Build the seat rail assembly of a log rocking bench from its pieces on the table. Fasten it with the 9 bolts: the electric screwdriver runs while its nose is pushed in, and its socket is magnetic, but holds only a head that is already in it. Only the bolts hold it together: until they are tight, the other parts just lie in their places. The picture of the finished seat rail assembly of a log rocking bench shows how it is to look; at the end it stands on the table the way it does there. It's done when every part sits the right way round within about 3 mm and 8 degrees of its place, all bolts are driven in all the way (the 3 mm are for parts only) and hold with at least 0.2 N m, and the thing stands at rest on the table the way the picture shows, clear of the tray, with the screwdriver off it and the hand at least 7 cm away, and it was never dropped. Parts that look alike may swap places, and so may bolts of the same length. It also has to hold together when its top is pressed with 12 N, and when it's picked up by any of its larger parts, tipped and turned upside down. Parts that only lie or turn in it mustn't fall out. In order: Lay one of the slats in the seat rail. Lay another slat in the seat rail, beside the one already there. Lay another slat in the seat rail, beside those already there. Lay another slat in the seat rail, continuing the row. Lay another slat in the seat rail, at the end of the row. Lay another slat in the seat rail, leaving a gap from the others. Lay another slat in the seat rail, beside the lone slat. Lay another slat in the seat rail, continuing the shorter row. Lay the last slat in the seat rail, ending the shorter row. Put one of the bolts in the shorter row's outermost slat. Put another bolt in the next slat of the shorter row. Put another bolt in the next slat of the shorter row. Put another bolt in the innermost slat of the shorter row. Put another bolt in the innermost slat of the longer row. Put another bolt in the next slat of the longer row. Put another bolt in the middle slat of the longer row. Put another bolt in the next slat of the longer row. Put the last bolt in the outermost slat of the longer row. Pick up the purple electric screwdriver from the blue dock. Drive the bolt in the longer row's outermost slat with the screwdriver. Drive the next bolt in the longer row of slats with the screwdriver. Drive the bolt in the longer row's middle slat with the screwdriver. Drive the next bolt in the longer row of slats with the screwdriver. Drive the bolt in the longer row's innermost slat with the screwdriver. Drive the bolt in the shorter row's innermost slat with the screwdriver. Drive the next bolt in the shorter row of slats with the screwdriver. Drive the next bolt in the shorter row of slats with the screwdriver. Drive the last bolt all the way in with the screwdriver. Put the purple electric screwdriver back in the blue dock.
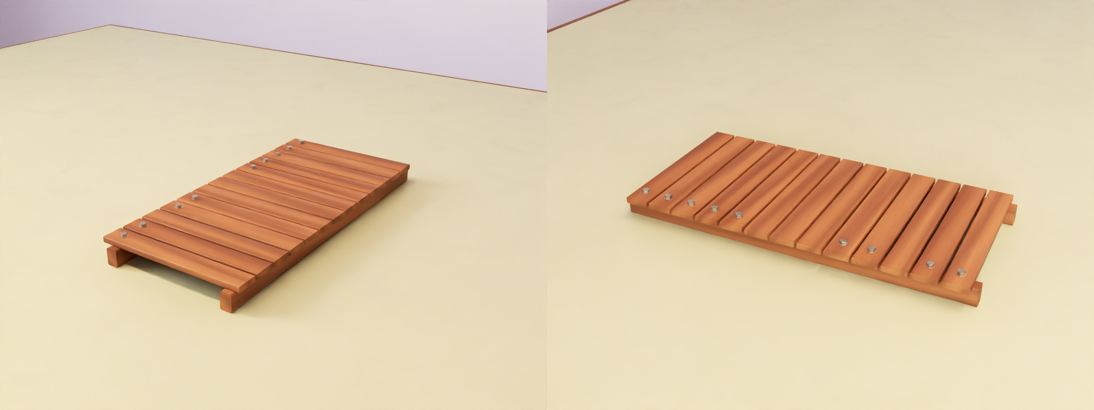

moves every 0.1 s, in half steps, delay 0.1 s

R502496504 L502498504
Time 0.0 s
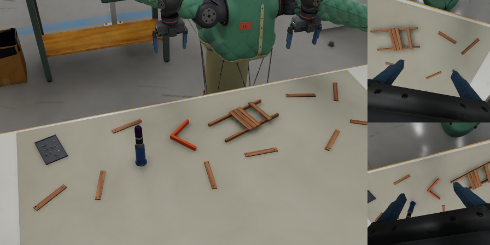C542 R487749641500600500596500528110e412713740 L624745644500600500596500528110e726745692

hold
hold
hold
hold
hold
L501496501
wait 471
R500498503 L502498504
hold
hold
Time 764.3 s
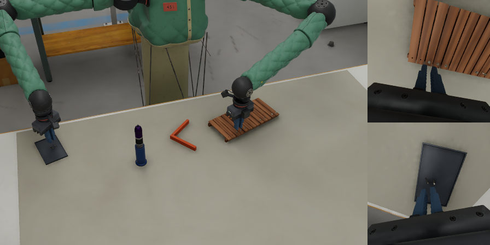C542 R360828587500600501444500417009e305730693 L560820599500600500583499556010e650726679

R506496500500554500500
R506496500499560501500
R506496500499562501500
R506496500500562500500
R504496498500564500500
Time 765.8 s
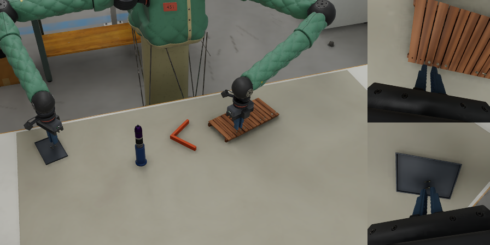C542 R363828585500600500423500563009e306732691 L560820599500600500583499556010e650726679

R506496500500564500500
R506498500500564500500
R506496500500564500500
R506496500500564500500
R504496498500562500500
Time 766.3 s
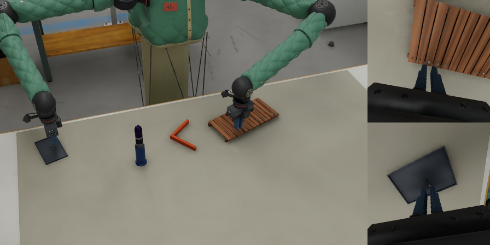C542 R364827584500600500473500596009e306733690 L560820599500600500583499556010e650726679

R504496498500564500500
R506496500500564500500
R506496500500564500500
R506494500500564500500
R506496500500558500500
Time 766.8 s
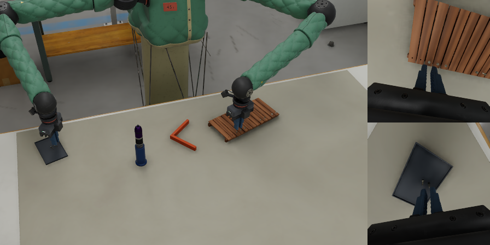C542 R365827583500600500532500595009e306733689 L560820599500600500583499556010e650726679

R506498500500552500500
R504498501500536500500
R501496501500516500500
hold
hold
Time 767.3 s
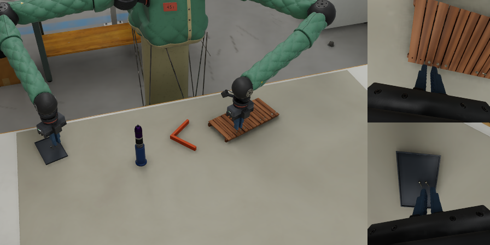C542 R366828583500600500565500576009e307734688 L560820599500600500583499556010e650726679

hold
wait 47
R500498503
R499510504
R499520504
R500522503
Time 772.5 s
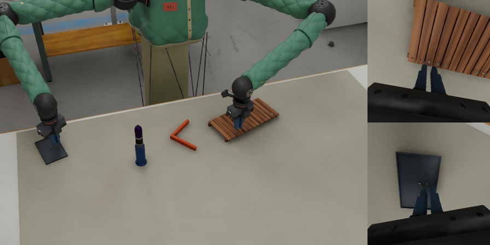C542 R366829583500600500565500576009e307734688 L560820599500600500583499556010e650726679

R500520503499500501500
R500512503
R500506503
hold
hold
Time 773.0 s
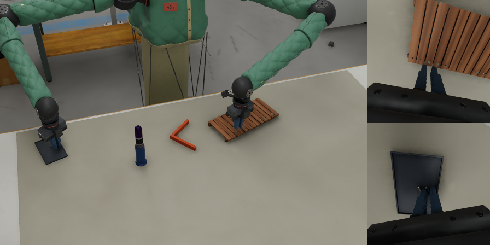C542 R366834583500600499565501576009e307735688 L560820599500600500583499556010e650726679

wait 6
R501496501500500500491
hold
hold
hold
hold
hold
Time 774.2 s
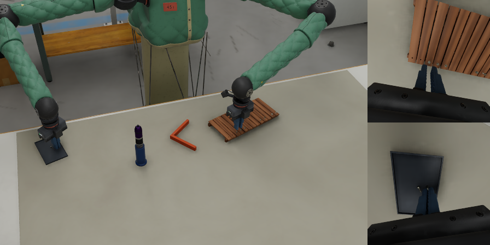C542 R366834583500600499565500576002e307735687 L560820599500600500583499556010e650726679

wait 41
L502496504
R500478503500490500500 L500476503499506501500
R500452503500478497500 L500452500497512506503
R504438504500460494500 L489426498493528513500
R509436505500444494500 L472412498491544522500e510484512
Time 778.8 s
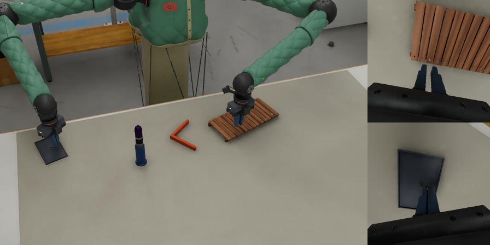C542 R366828583501600500556500583002e307734689 L559814598497600499586503551013e651724681

R519440504500438494500 L445416498488552524500
R524446503500436492500e503508491 L422434496484554523500
R534456505500436492500 L405460496481554523500e481526477
R543458504497436492500 L394472496480552525500
R548464504496438493500 L392478498475550523500e469534466
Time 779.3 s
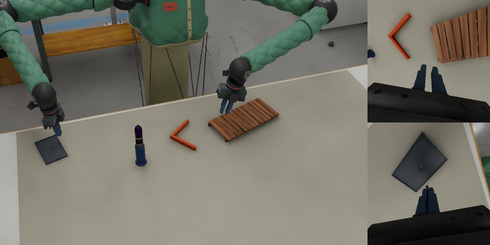C542 R372814584508600502500498600002e306732690 L540797597474596492597526503013e652724682

R551472504496436493500e512520473 L390480498474552522500
R555478505495436490500 L388476497470552521500
R557478504495438490500 L392476495467548521500
R561488508494436492500 L391488499464548521500
R558484505493436490500 L391480497462546520500
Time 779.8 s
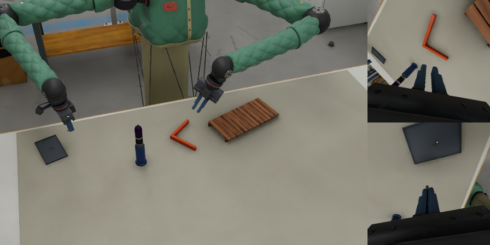C542 R387809584514599504444504583002e308734686 L510792596451586486579537451013e644731673

R557486507491438489500 L392480495460544520500e453550462
R558488505491438489500 L394480496458542518500
R558486505490436490500 L397484496455540518500
R557484504488438489500 L395486495454538517500e444556464
R557486507488438489500 L402496493455534516500
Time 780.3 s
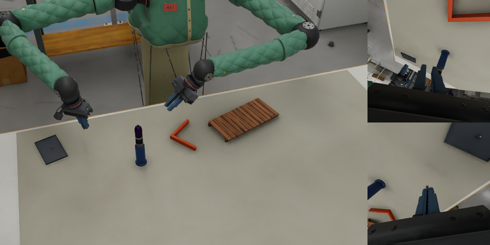C542 R402806585520598506408516536002e310739680 L482788594431569480546521413013e633744664

R557488507488438489500 L412502492461528513500
R557488507487438488500e520520464 L435512491473518511500e451542476
R558486505487438488500 L454516493486508506500
R558486505484438488500 L479510496
R560486507484440488500 L494504500
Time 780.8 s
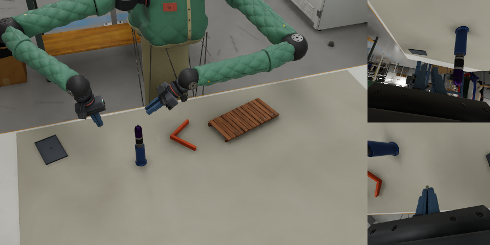C542 R417803586526596508406527478002e314743673 L463790591422558478528501404013e621754658

R558484508484440488500
R557484507483438489500
R555486505481440488500
R557486507481440488500
R555486508481440488500
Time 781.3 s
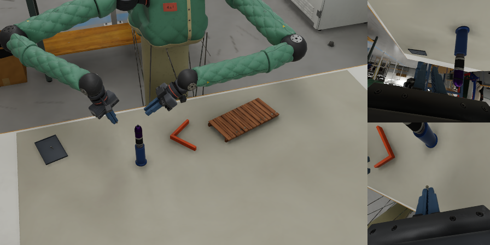C542 R432800587531595509438528427002e319749666 L463791591422558478528501404013e620754657

R557484507480440487500
R558486505478440485500
R558486505480440487500e531522464
R557486507480442487500
R560486507477442487500
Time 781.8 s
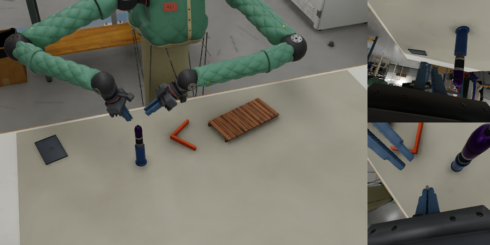C542 R447797588537592511490516402002e325754659 L463791591422558477528501404013e620754657

R551488507478450488500
R541488506483458489500
R526492505490474493500
hold
R503496503
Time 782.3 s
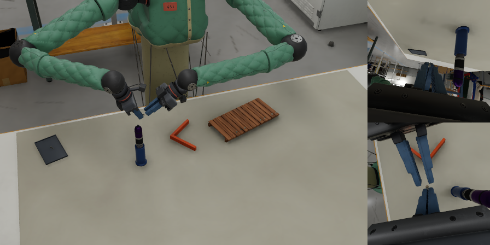C542 R458796589541590512527500404002e331758653 L463791591422558478528501404013e620754657

hold
hold
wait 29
L497498503
L493500499
L489502498
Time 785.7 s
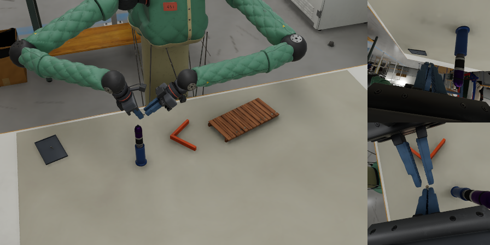C542 R458796589541590512527500404002e331758652 L462791591422558478528501404013e620754657

L489504498
L493502499
hold
hold
L500496503497500500487
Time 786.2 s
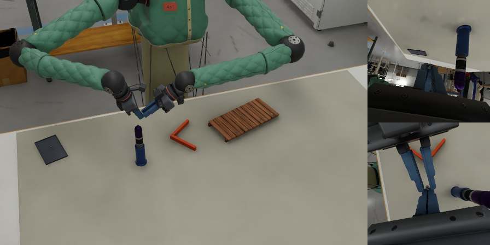C542 R458796589541590512527501404002e331758652 L460792590422558478528501404013e617755656

hold
L500498503500500500500
hold
hold
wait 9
R500496503500498500515
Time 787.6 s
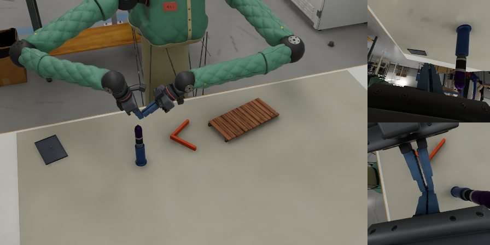C542 R458796589541590512527501404002e331758652 L460792590422558477528500404005e617755656

R500496503500498500508
hold
R490486499503510503500 L514490505504498498500
R474472495509524505500 L537480510511492497500
R459470494516540509500 L563482512522484494500
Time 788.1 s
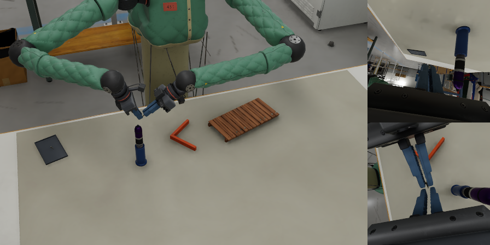C542 R456794588540591512522503403009e330758653 L462791590422559477529502404005e618754656

R449484496519550512500 L581496516535474489500
R445498498522556515500 L594508511543468486500e539466520
R446506496522560515500 L598518507545464484500
R445508495522562515500 L602524505546460483500
R446510499520560513500 L602524508545458482500e530464520
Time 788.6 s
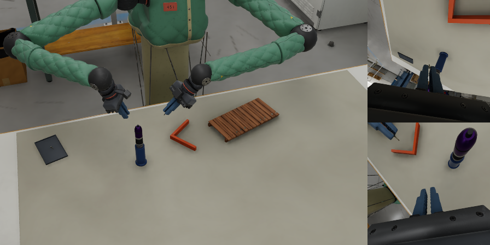C542 R442793587535593510471521407009e324752659 L485793592436574481556529422005e630746662

R448512500519560512500 L601522509540456480500
R445512498519562512500 L604520509538452480500
R445514498517560514500 L601524509535452480500e525472518
R445510498517562514500e489494515 L605522505533452479500
R446510499516560512500 L602522505530452479500
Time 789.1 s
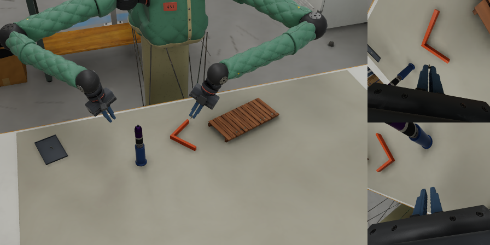C542 R427797586530595509424529442009e318747667 L512800594457589487587537466005e640735670

R445508498516562512500 L602518505529448478500
R445514500516562512500 L596522508526448478500
R443508496513562512500 L598522507522448477500e507476507
R443508496513562512500e492492512 L601526504519446474500
R448510498513562512500 L599532505516446474500e503484503
